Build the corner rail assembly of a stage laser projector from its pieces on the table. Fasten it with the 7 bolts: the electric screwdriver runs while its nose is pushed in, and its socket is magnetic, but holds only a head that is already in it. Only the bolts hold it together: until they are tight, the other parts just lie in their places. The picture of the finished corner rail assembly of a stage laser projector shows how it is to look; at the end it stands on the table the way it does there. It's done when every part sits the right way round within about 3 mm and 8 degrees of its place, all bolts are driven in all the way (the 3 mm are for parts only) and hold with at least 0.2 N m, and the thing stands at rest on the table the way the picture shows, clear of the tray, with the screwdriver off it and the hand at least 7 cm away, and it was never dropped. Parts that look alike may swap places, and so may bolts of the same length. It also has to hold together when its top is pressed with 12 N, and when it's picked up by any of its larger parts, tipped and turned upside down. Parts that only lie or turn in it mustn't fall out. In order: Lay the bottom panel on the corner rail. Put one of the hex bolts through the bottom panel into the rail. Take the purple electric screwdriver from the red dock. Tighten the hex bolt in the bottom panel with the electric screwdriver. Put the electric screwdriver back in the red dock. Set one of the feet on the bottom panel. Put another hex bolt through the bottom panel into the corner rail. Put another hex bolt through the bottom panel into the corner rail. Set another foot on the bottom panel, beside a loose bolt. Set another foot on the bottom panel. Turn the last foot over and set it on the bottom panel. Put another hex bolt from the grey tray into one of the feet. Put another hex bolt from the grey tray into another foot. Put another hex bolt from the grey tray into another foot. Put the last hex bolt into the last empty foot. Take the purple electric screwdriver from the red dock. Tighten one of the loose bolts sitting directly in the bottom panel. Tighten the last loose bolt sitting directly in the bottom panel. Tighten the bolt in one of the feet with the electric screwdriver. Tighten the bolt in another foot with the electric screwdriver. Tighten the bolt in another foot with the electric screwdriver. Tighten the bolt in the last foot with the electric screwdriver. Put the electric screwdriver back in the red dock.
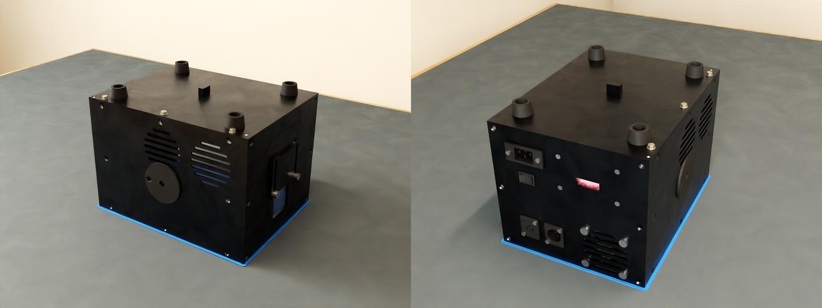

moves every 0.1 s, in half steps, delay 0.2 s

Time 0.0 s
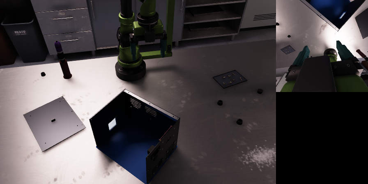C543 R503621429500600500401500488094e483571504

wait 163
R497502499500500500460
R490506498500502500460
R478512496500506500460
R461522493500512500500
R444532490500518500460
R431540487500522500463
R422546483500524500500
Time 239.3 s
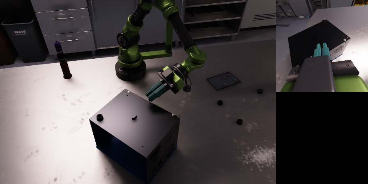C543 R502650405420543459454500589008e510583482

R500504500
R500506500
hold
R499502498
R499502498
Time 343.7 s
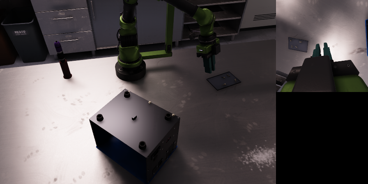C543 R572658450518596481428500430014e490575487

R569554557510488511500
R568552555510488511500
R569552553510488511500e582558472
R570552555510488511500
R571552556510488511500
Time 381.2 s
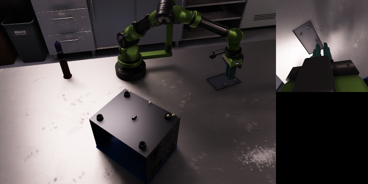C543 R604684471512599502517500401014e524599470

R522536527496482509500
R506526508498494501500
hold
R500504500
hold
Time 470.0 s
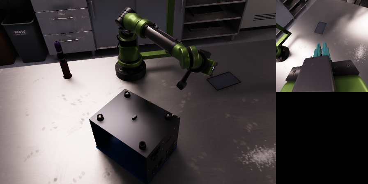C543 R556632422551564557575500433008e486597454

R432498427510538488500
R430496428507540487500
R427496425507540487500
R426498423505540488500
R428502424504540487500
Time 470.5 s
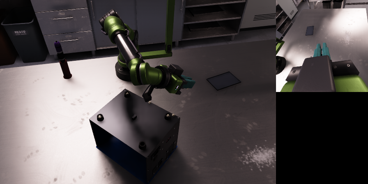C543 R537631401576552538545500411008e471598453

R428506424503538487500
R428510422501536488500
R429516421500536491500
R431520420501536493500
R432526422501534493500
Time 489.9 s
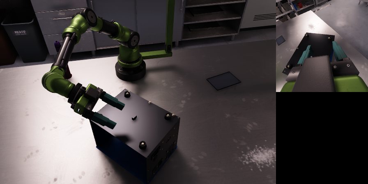C543 R476638376585546474470500405070e444600464

R422488568506506517500e533454539
R428486572505508515500e539456538
R431486577507512514500e539458543
R435488580507516514500e538460544
R437492580506518513500e538466544
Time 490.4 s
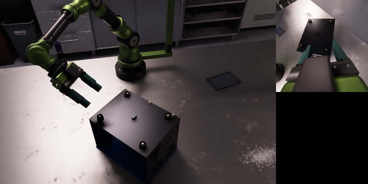C543 R454634395574561470462500407070e449587478

R440494581505520511500
R444496584507524510500e536474545
R446498585506526508500
R450500588506528508500e540480540
R448500593508528507500
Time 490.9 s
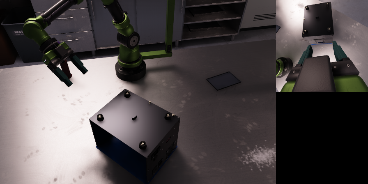C543 R438632417559570460444500417070e459577491

R451500594507528505500
R448502593507528505500
R449502590507528505500
R452500591507530505500
R453500593507530505500
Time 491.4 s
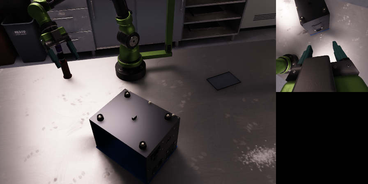C543 R424632443543575450423500436070e468573502

R452502596509528504500
R452504596509528504500
R453504595509530504500
R453504593508530503500
R452504591508528503500
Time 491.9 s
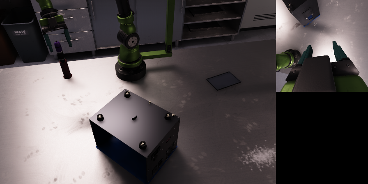C543 R410633469524580445408500460070e472572509

R456508591508528503500e487502491
R461512591508530503500
R467522595507534501500e481504485
R473530598507534501500
R480536590507530501500e470506479
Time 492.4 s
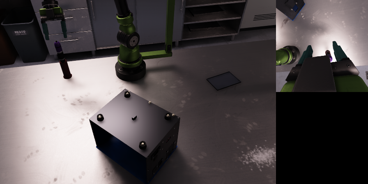C543 R399635494507584447401500487070e470572509

R485540586504530500500
R488544553503522501500e461512470
R492546520503514501500
R496540497
R497528490
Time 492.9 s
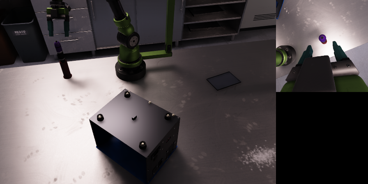C543 R394646514493586450401500513070e461574503

R498514492
R500504496
hold
hold
hold
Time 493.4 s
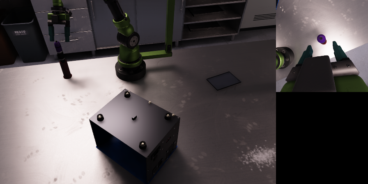C543 R394651513493587451401500514070e459575500

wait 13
R500502500
R499504498
R499510494
R499520489
R498530483e484508481
R496538479
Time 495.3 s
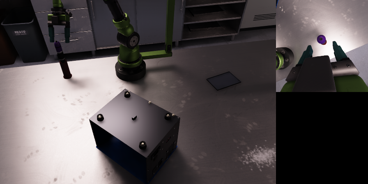C543 R394653512492587450401500514070e459575500

R496542478
R496540479
R497534481
R497526486
R499518489
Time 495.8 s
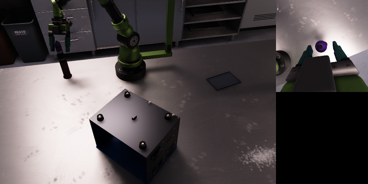C543 R393663506493587451401500514070e454578495

R499510494
R500506496
hold
hold
R500500500500500500460
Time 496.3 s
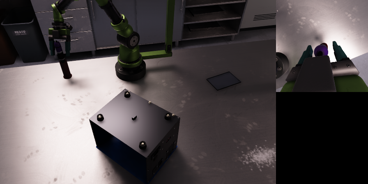C543 R392667504492587451401500514070e452579493

R500500500500500500460
R500500500500500500460
R500500500500500500460
R500500500500500500460
R500500500500500500462
hold
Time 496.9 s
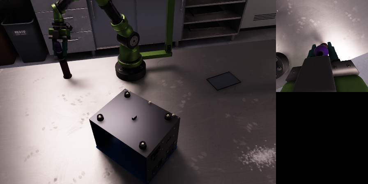C543 R392667504492587451401499514034e452579493

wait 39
R500496500
R500490500
R500478500
R500466500
R498452501
R498438501e529488513
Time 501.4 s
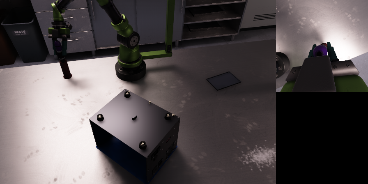C543 R392665504493587451401500514035e454578494

R500428500
R502422499
R508422494499498498500
R515430486499494498500
R528442475500490500500
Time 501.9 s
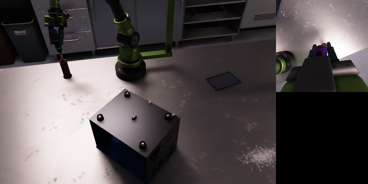C543 R392648504492587451401499514035e463574499

R541454466498484501500e570492622
R552464456498480501500
R562468449500476500500
R569474441500472500500
R575480436499470498500
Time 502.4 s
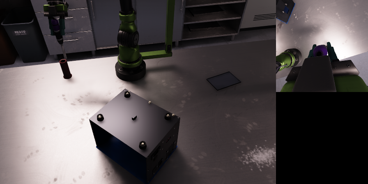C543 R402633496499587450400500503035e479572524

R580482436499470498500
R580482436499470498500
R578484437497468499500
R577486435497468499500
R577486435500470500500
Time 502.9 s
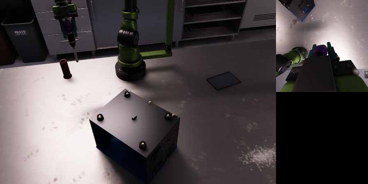C543 R422628479512587452403500476035e487576537

R576486433500470500500
R577486435499470498500
R578484437499470498500
R578486437500468500500
R580492436500468500500
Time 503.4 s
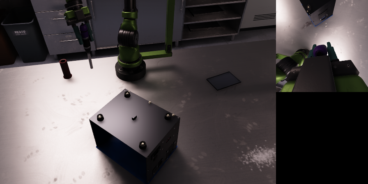C543 R443624461526587458414500448035e486576539

R577492435499470498500
R575486436497470499500
R576484437497470499500
R576486437499470498500
R576488437500470500500
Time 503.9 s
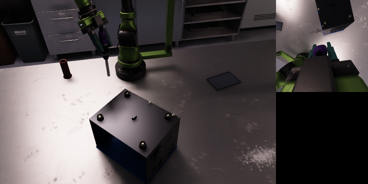C543 R465621444537587467433500426035e481574531

R577486435498470501500
R575484436497470499500
R572484435499470498500
R573484437500470500500
R573484441500470500500
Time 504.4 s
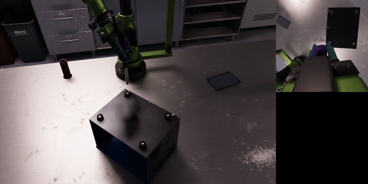C543 R486618426545587479457500410035e479571514

R569490445499472498500
R558496451499476498500
R536506469497486499500
R513512487
R501510497
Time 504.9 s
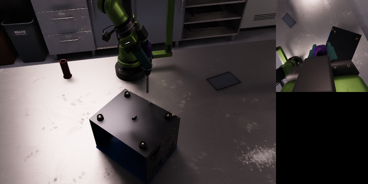C543 R505615411549587492484501401035e482573493

hold
R497498499500500500500
hold
hold
hold
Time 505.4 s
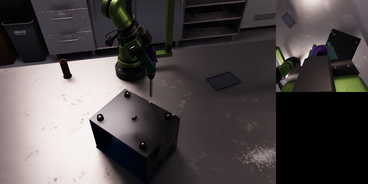C543 R507617409549587492485499401035e482574491

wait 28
R499500498
R497502495
R496504488
R494508483
R493512486
R496512493
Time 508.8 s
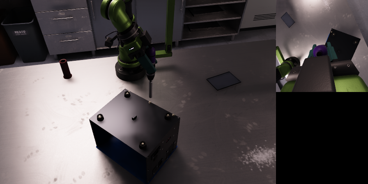C543 R506617408549587492486499401034e482574490

R499510498
R500508500
R500506500
R500504500
R500504500
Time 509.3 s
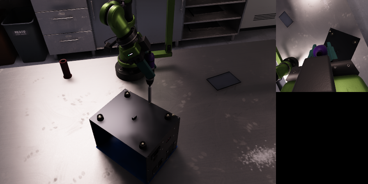C543 R506621406549587492485500401034e482575488

R500506500
R500508500
R500510500
R500510500
R500510500
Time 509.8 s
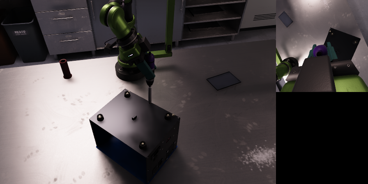C543 R506621406550586492485499401034e482575488

hold
R500508500
hold
R501508502
R501508502
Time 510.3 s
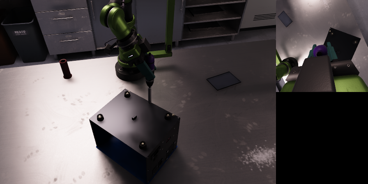C543 R506622406549587492485499401034e482575488

R501508502
hold
R500510500
hold
hold
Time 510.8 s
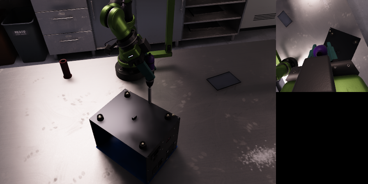C543 R506622406549587492485499401034e482575488

R501508502
hold
R501508502
R501510502
R500510500
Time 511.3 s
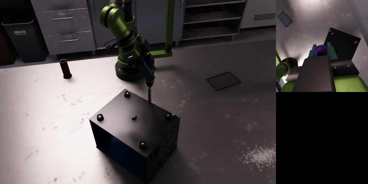C543 R505623406549586491485499401034e482575488

hold
R500510500
hold
hold
R501508502
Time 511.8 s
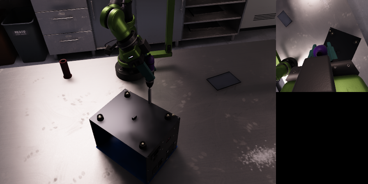C543 R505623406550586492485499401034e482575488

hold
hold
hold
hold
hold
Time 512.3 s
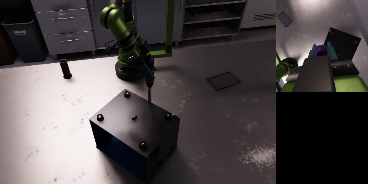C543 R505623406550586491485499401034e482575488

hold
R501508502
hold
hold
hold
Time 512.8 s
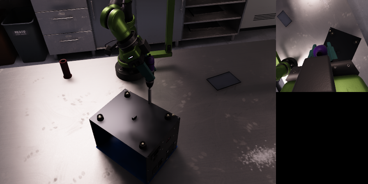C543 R505624406549586491485498401034e482574488

hold
hold
hold
hold
hold
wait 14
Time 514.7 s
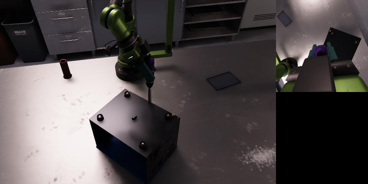C543 R505624406550586491485498401034e482574488

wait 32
R501506502
R501504502
R501500502
R500494500
R500484500
R501468502
R511462495
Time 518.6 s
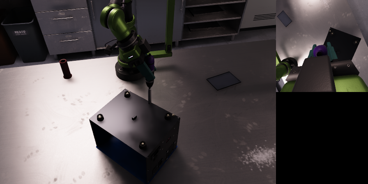C543 R506623406549587492485499401034e482575488

R529466481
R551476468
R571484458
R579490456499498498500
R575494458
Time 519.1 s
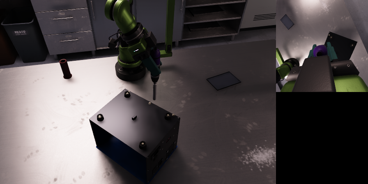C543 R512615402549587493486500401034e484576483

R552504470
R522512487
R504512496
hold
hold
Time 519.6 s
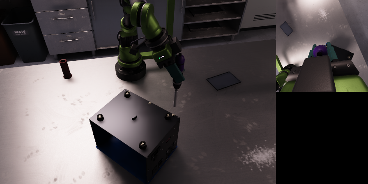C543 R527615393550586493486500401034e489582473

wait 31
R499500498
R496504493
R494508487
R493510481
R494512483
